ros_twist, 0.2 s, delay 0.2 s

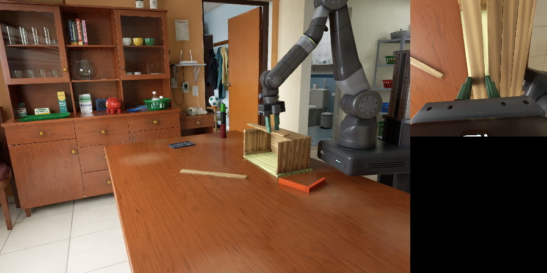R 391 -109 950, -10 -2 -100, -96 -27 10, 31. Base. Camera 795 1053 1210, -8 -97 -23, -100 9 -3

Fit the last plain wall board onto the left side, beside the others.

twist: {linear: {x: -0.001, y: 0.000, z: -0.020}, angular: {x: 0.00, y: 0.00, z: 0.00}}
gripper: {position: 0.020}
cmd_vel: {linear: {x: 0.000, y: 0.000}, angular: {z: 0.00}}
